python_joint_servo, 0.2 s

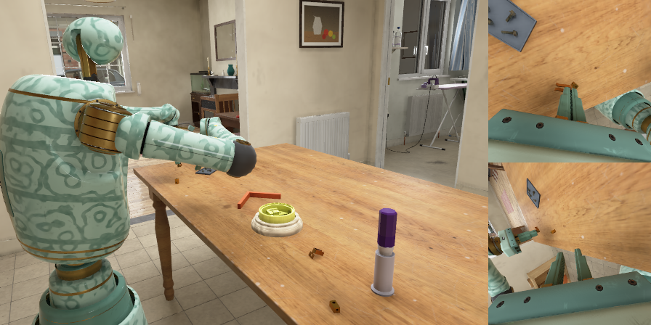R joints 82 20 -80 106 -118 61 65, 442 107 146, 0 71 -70, 0 -70 -71, 20. L joints 68 75 -62 105 120 -96 24, 465 383 94, 3 -21 -98, -53 -83 16, 1. Torso joints 245. Base. Camera -36 -1077 486, 48 84 -26, 86 -51 -4
right.servo_j([1.429, 0.355, -1.405, 1.857, -2.062, 1.072, 1.136])
right.gripper.move(0.020)
left.servo_j([1.184, 1.302, -1.075, 1.828, 2.086, -1.684, 0.422])
left.gripper.move(0.001)
torso.move(0.245)
base.move(0.000, 0.000, 0.000)

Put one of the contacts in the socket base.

right.servo_j([1.428, 0.357, -1.405, 1.862, -2.069, 1.073, 1.144])
left.servo_j([1.145, 1.293, -1.021, 1.876, 2.132, -1.642, 0.056])
left.gripper.move(0.000)
